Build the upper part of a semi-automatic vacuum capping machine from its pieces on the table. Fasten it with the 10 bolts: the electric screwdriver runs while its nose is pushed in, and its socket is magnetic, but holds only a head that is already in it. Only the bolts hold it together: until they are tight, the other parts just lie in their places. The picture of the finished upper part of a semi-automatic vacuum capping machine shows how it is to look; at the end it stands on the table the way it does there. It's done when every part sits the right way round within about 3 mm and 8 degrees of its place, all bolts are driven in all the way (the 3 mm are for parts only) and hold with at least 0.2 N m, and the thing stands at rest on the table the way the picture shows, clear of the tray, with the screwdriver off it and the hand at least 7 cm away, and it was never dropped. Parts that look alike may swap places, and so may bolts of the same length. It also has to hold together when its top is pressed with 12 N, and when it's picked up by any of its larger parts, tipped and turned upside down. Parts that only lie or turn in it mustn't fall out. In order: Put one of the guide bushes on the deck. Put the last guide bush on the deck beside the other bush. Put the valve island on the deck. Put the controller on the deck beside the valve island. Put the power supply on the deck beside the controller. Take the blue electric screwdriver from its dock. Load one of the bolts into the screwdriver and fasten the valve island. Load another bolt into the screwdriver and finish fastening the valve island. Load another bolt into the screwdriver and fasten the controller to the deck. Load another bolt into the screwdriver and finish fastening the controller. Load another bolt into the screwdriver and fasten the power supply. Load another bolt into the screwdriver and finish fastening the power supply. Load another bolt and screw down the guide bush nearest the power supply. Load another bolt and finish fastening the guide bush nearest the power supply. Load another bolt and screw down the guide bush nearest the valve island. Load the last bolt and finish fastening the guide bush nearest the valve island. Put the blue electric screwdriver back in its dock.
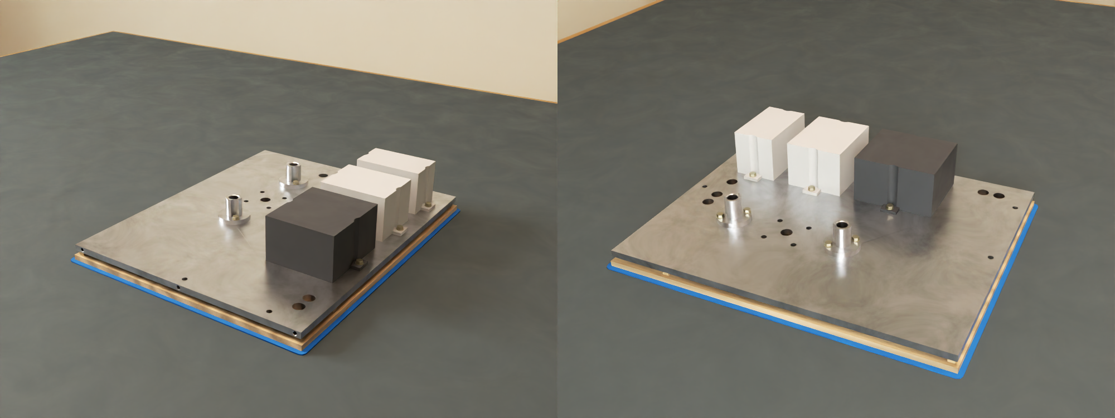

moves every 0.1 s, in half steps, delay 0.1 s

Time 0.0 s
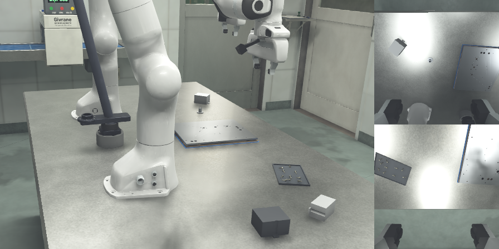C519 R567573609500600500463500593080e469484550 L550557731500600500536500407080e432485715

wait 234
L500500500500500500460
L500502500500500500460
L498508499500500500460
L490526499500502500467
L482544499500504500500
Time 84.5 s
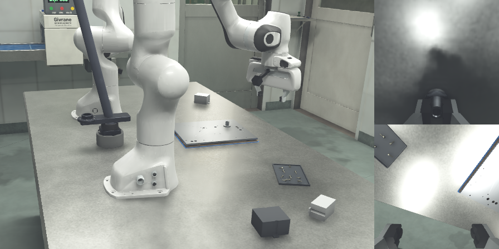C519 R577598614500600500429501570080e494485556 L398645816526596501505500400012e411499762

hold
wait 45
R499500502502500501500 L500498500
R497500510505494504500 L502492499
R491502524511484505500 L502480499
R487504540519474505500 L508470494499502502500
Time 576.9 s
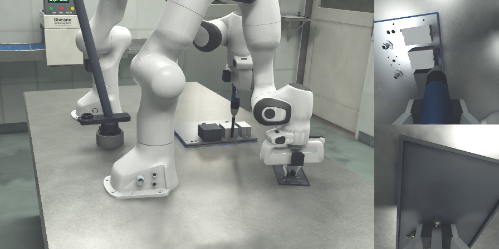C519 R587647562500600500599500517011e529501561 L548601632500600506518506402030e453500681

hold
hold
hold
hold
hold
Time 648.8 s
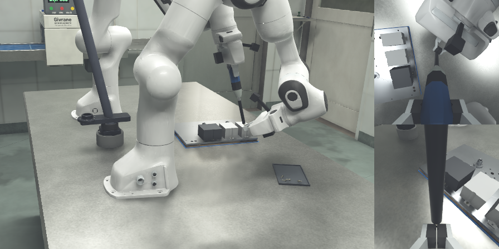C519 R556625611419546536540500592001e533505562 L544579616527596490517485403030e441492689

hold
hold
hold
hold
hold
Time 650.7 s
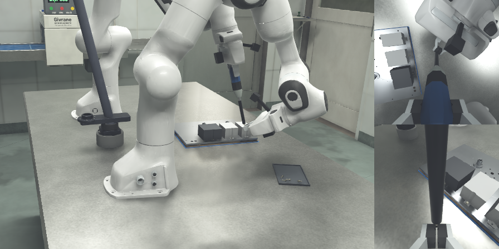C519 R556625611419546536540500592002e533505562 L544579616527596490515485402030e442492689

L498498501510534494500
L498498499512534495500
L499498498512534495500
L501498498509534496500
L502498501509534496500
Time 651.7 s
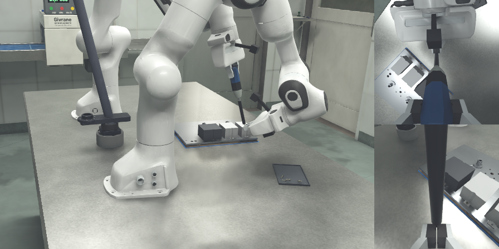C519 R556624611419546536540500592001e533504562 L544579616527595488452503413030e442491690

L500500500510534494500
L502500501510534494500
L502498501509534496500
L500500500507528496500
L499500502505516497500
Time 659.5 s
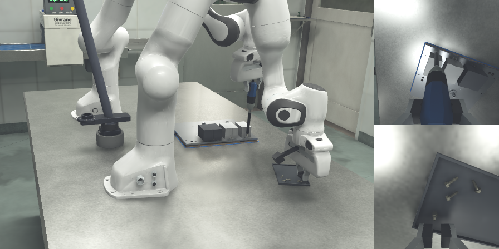C519 R594645553500600500471500596009e531501553 L563596636500600504420503440030e462505685

hold
hold
hold
hold
hold
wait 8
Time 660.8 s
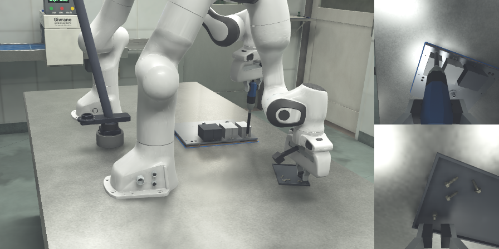C519 R594645553500600500471500596009e531501553 L563596636500600504420503440030e462505685

hold
hold
hold
hold
hold
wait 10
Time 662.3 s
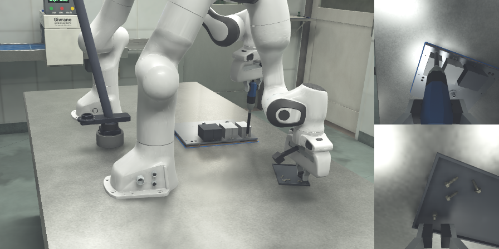C519 R594645553500600500471500596009e531501553 L563596636500600504420503440030e462505685

hold
hold
hold
hold
hold
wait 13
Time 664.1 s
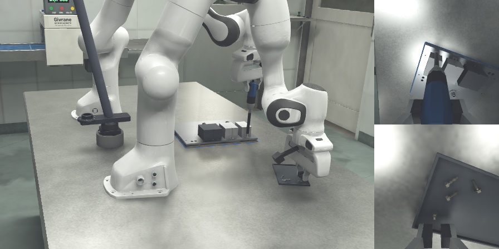C519 R594645553500600500471500596009e531501553 L563596636500600504420503440030e462505685

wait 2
R500500500500504500500 L498500501
R501502498500506500500 L498502501
R501504498500510500500 L499502502
R501506498500512500500 L499502502
R501504498500510500500
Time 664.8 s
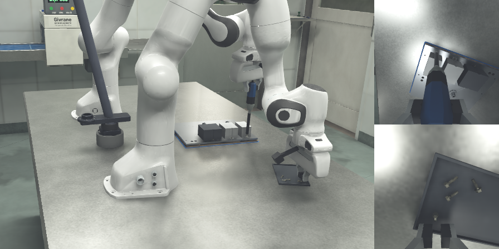C519 R594645553500600500476500597009e531501553 L563597636500600504420503440030e462505685

R501504498500508500500 L500500500
R501504498500506500500 L502500501
R500506500
R500504500500502500500 L500500500
R500504500 L496500499
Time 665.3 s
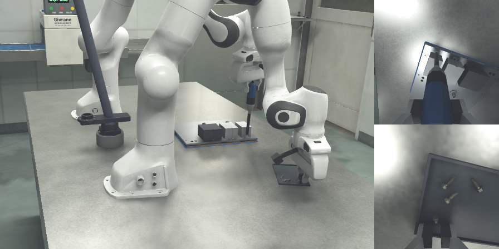C519 R595646552500600500482500598009e532502553 L563597637500600504420502440030e462505685

L499500498
L503500497501500502500
L504498501
R500502500 L501498504
L495498503
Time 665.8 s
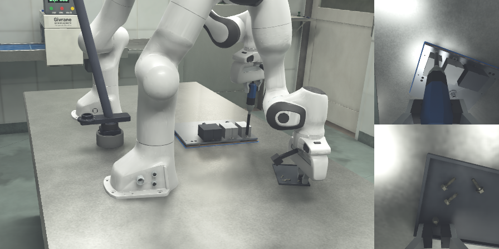C519 R595647552500600500483500599009e532503554 L563598636499600505420502440030e463506684

L495500496
L501500496
L506500500
L503498505
L496496507
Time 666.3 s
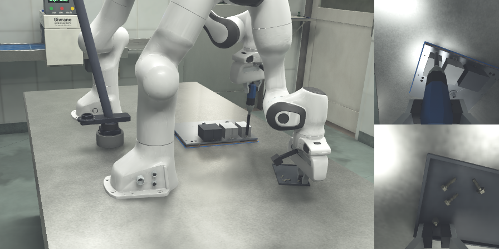C519 R595647552500600500483500599009e533503554 L563598636499600505420502440030e463506684

L497496503
L501500498
hold
hold
hold
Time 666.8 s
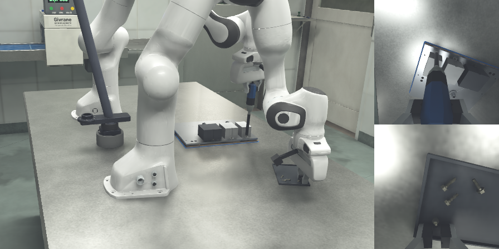C519 R595647552500600500483500599009e533503553 L563598637499600504420502440030e463505685

hold
hold
hold
hold
hold
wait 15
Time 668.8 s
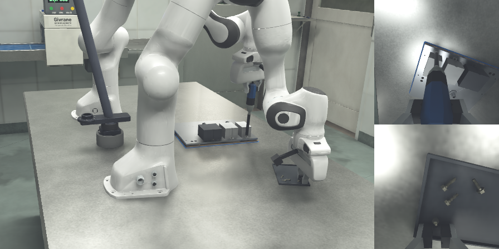C519 R595647552500600500483500599009e533503553 L563598636499600504420502440030e463505685

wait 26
R500500500500500500497
hold
hold
hold
R498500499500500500497
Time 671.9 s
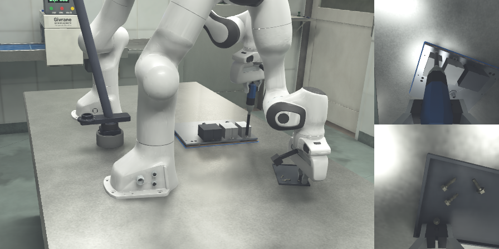C519 R595647552500600500483500599003e533503554 L563598637499600504420502440030e463505685

hold
R500500500
hold
hold
R500500500500500500506
hold
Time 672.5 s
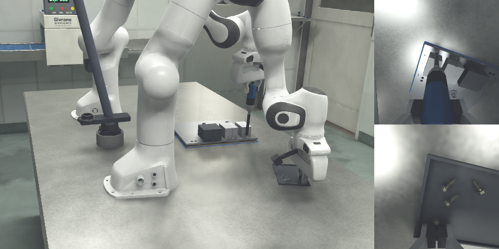C519 R594647552500600500483500599002e533503553 L563598637499600504420502440030e463505685

hold
hold
hold
hold
R500500500500500500506
hold
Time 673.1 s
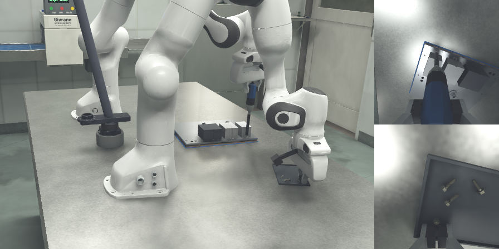C519 R594647552500600500483500599002e533503553 L563598637499600504420502440030e463505685

hold
hold
hold
hold
hold
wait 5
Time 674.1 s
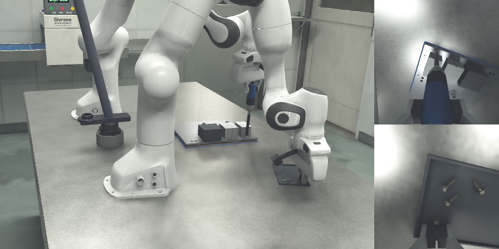C519 R594647552500600500483500599002e533503553 L563598637500600504420502440030e463505685

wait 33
R500500500500500500490
R500498500 L500500500
L500502500
R499490502
R498478501499500502500 L500502500
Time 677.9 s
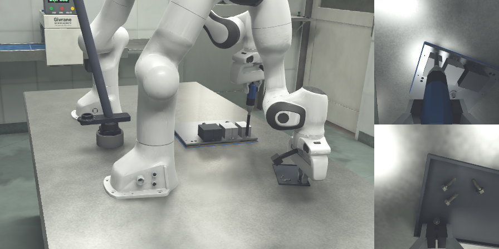C519 R594647552500600500483500599002e532503553 L563598636499600504420502440030e463505685

R492466512502504507500 L500502500
R482462528506508514500 L498504501
R467466551509514526500 L498504501
R454472568511518536500 L500506500
R446476580513522543500 L500510500
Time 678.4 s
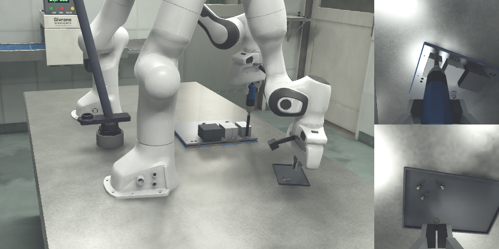C519 R589639560487599506492493599002e525497554 L563599637500600504420502440030e463505685

R445478586512522545500
R444478588512522547500 L498510501
R443478590509522548500 L498512501
R444476588509520548500
R442476588507520550500
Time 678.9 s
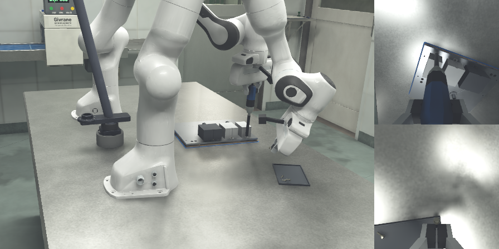C519 R574633583451585521517486598002e524497557 L563600636500600504420502440030e463506685

R443476586505518549500
R444476588505516549500 L499510502
R448478583503516547500
R455480572502512544500
R466486553501508534500
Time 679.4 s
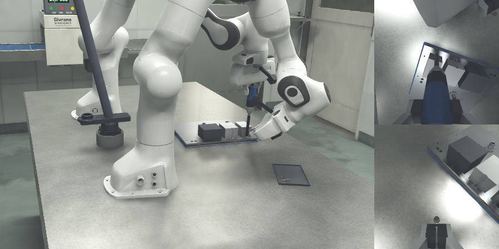C519 R559626605425557532537496593002e529501561 L563600636499600504420502440030e463506684

R481492530501506519500
R492496514502504509500 L498510501
hold
hold
L499510502
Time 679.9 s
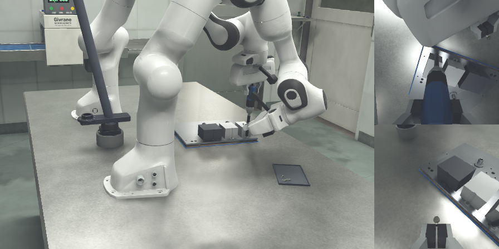C519 R555624611419547535540500592002e532504563 L563600636500600504420502440030e463506685

hold
hold
hold
L498510499
hold
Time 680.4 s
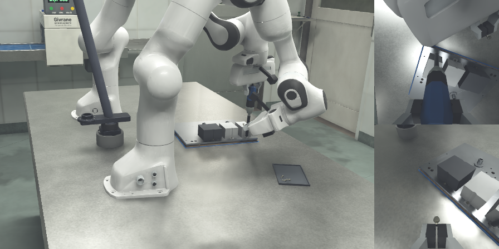C519 R555625611419547535540500592002e532504563 L563600637499600504420502440030e463506685

hold
hold
hold
L498510501
hold
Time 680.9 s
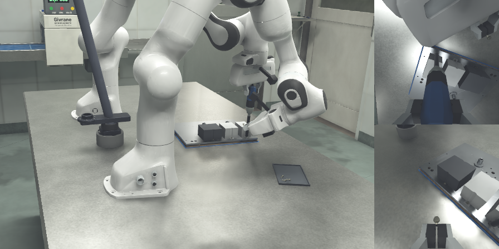C519 R555625611419547535540500592002e532504563 L563600636499600504420502440030e463506684

hold
hold
L499510502
hold
hold
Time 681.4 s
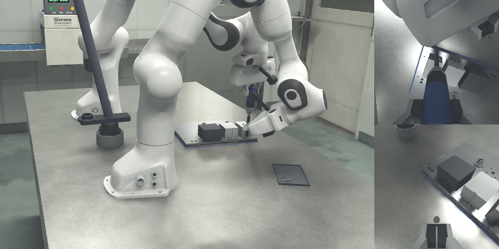C519 R555625611419547535540500592002e532504563 L563600636499600504420502440030e463506684

hold
hold
hold
hold
hold
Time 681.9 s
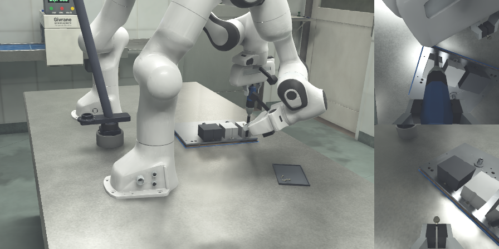C519 R555625611419547535540500592002e532504563 L563600636499600504420502440030e463506684

hold
hold
hold
hold
hold
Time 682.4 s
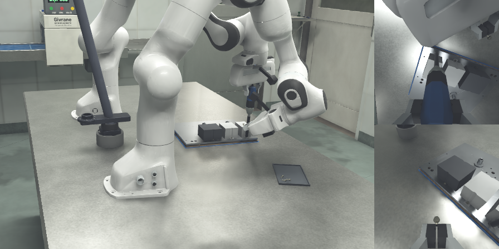C519 R555625611419547535540500592002e532504563 L563600636499600504420502440030e463506684

hold
hold
hold
hold
hold
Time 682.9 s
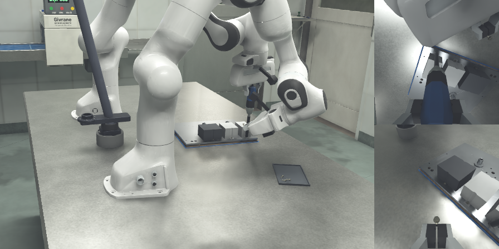C519 R555625611419547535540500592002e532504563 L563600637499600504421502439030e463506684

hold
hold
hold
hold
hold
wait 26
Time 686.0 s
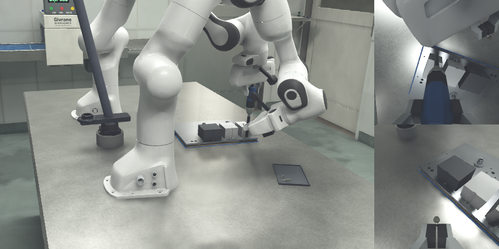C519 R555625611419547535540500592002e532504563 L563600637499600504420502440030e463506684

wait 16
L498506499
L498496499
L499484498
L501468496
L502450494
L497446489499500498500
L488452484497500495500
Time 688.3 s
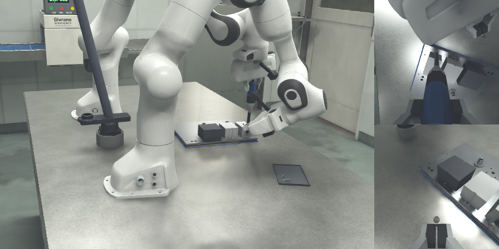C519 R555625611419547535540500592002e532504563 L563594636500600504420502440030e462505685

L471448471493500490500
L455448460490502485500
L439448450488502478500
L432450446486502477500
L437454449485502479500
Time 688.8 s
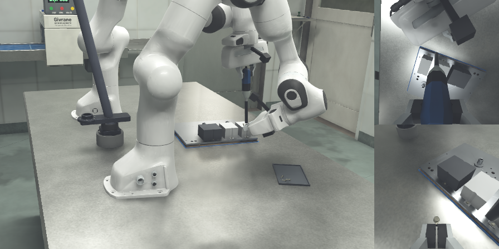C519 R555625611419547535540500592002e532504563 L554581627512599497421508440030e450496689

L448466456488502482500
L466484467493500488500
L485500481495500495500
L497508495
L501506498
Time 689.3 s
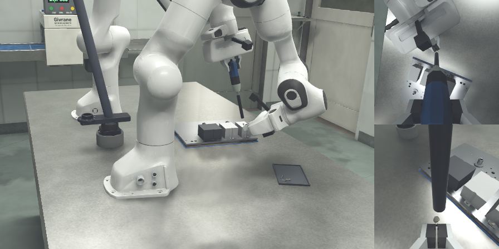C519 R555625611419547535540500592002e532504563 L542575617526596488422514439030e440490693

hold
L500500500501500498500
L500498500
L500498500
hold
